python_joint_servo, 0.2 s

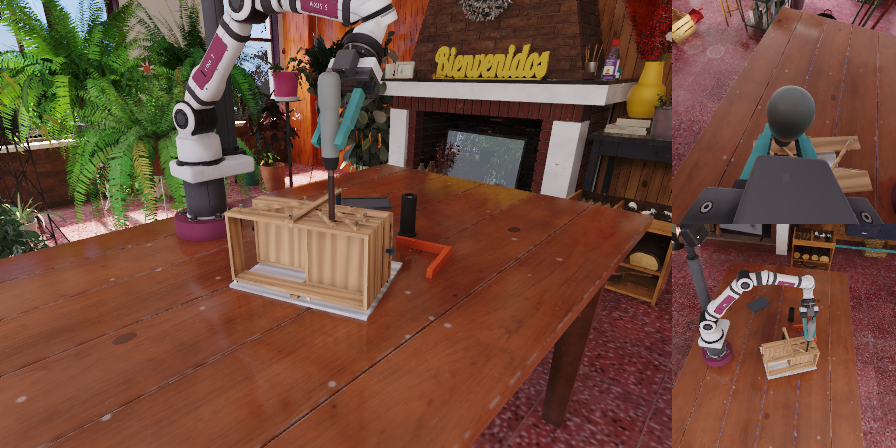R joints -15 35 68 -69 95 70, 501 -24 295, 17 -62 -77, -97 -26 -1, 29. Camera 954 -446 395, -67 65 -36, 69 72 -1
arm.servo_j([-0.267, 0.612, 1.194, -1.208, 1.663, 1.229])
arm.gripper.move(0.029)

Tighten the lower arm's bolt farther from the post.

arm.servo_j([-0.266, 0.621, 1.194, -1.206, 1.658, 1.235])
arm.gripper.move(0.000)
